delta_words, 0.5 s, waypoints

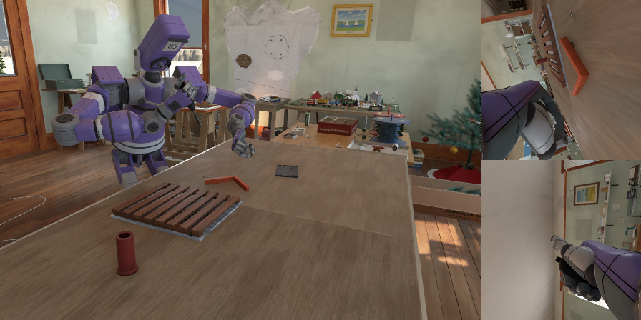R -184 82 1295, 43 -66 62, 70 -19 -69, 0, tips 67 95 79, 21 34 77, 5 30 65, -11 30 63. L 58 380 1307, 74 39 -55, 62 -7 78, 0, tips 17 -40 106, 19 -52 108, 7 -45 63, -10 -43 56. Base. Camera 1237, 1 29 96, 100 -2 0

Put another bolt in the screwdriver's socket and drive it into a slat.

R up 1 tipaway 0t497501500i500500496m500502497r500502499 L left 40 up 12 near 23 tipnear 2 cw 10 tipright 17t504484489i503515490m500500500r500500500 B500500500
